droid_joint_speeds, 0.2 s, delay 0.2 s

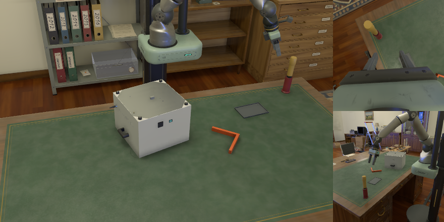R joints -56 32 -8 98 25 33 139, 406 488 282, 10 36 -93, 95 -31 -1, 62. Torso joints 592. Base. Camera 1849 -535 1065, -78 25 -57, 29 96 2

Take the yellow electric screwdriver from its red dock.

[-0.35, 0.76, -0.31, -1.24, -0.15, 1.03, 1.04, 0.44, 0.000, 0.000, 0.000, 0.00]
